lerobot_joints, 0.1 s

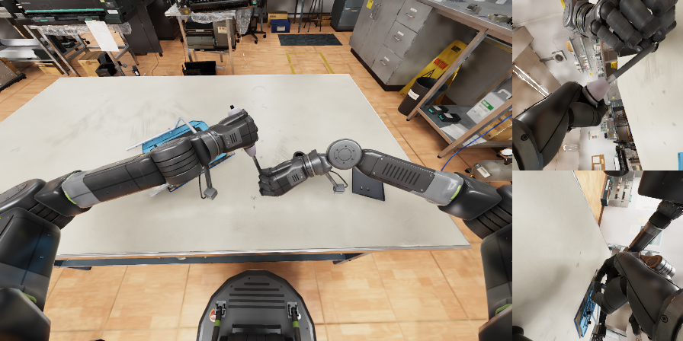R joints 74 49 -77 114 115 -42 -117, 432 -15 825, 50 63 -60, -79 62 0, 0, tips 18 40 106, 20 53 107, 6 45 65, -10 42 58, -21 41 53. L joints 71 43 -68 129 15 -48 -5, 532 35 937, 91 -4 -41, -6 97 -23, 0, tips 36 -63 103, 20 -35 72, 5 -34 71, -9 -30 66, -21 -29 65. Torso joints 180. Base. Camera 157 1 1251, 59 1 -81, 1 -100 0
{"right_j1.pos": 74.1, "right_j2.pos": 48.8, "right_j3.pos": -76.8, "right_j4.pos": 114.2, "right_j5.pos": 115.4, "right_j6.pos": -42.2, "right_j7.pos": -117.2, "right_grip.pos": 0, "right_thumb_x.pos": 18.1, "right_thumb_y.pos": 40.0, "right_thumb_z.pos": 105.8, "right_index_x.pos": 19.8, "right_index_y.pos": 52.7, "right_index_z.pos": 107.5, "right_middle_x.pos": 6.4, "right_middle_y.pos": 44.7, "right_middle_z.pos": 64.7, "right_ring_x.pos": -10.0, "right_ring_y.pos": 41.9, "right_ring_z.pos": 57.6, "right_little_x.pos": -21.3, "right_little_y.pos": 40.9, "right_little_z.pos": 52.6, "left_j1.pos": 71.3, "left_j2.pos": 43.3, "left_j3.pos": -67.6, "left_j4.pos": 129.1, "left_j5.pos": 14.8, "left_j6.pos": -47.7, "left_j7.pos": -4.9, "left_grip.pos": 0, "left_thumb_x.pos": 35.7, "left_thumb_y.pos": -62.9, "left_thumb_z.pos": 102.8, "left_index_x.pos": 19.6, "left_index_y.pos": -35.2, "left_index_z.pos": 71.5, "left_middle_x.pos": 5.3, "left_middle_y.pos": -33.8, "left_middle_z.pos": 71.0, "left_ring_x.pos": -8.7, "left_ring_y.pos": -30.2, "left_ring_z.pos": 65.6, "left_little_x.pos": -21.3, "left_little_y.pos": -28.6, "left_little_z.pos": 65.0, "t1.pos": 179.9, "forward.pos": 0.0, "left.pos": 0.0, "turn_left.pos": 0.0}

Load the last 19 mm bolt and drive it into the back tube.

{"right_j1.pos": 74.1, "right_j2.pos": 48.8, "right_j3.pos": -76.8, "right_j4.pos": 114.2, "right_j5.pos": 115.4, "right_j6.pos": -42.2, "right_j7.pos": -117.3, "right_grip.pos": 0, "right_thumb_x.pos": 18.4, "right_thumb_y.pos": 42.4, "right_thumb_z.pos": 103.9, "right_index_x.pos": 19.9, "right_index_y.pos": 50.1, "right_index_z.pos": 106.1, "right_middle_x.pos": 6.5, "right_middle_y.pos": 44.8, "right_middle_z.pos": 64.8, "right_ring_x.pos": -10.0, "right_ring_y.pos": 42.1, "right_ring_z.pos": 57.3, "right_little_x.pos": -20.9, "right_little_y.pos": 40.9, "right_little_z.pos": 52.6, "left_j1.pos": 71.2, "left_j2.pos": 43.2, "left_j3.pos": -67.7, "left_j4.pos": 129.2, "left_j5.pos": 14.9, "left_j6.pos": -48.0, "left_j7.pos": -4.8, "left_grip.pos": 0, "left_thumb_x.pos": 34.2, "left_thumb_y.pos": -64.9, "left_thumb_z.pos": 101.6, "left_index_x.pos": 21.4, "left_index_y.pos": -45.2, "left_index_z.pos": 54.5, "left_middle_x.pos": 4.9, "left_middle_y.pos": -44.8, "left_middle_z.pos": 56.0, "left_ring_x.pos": -10.3, "left_ring_y.pos": -44.1, "left_ring_z.pos": 54.6, "left_little_x.pos": -21.8, "left_little_y.pos": -40.6, "left_little_z.pos": 46.3, "t1.pos": 180.0, "forward.pos": -0.1, "left.pos": 0.1, "turn_left.pos": 0.0}
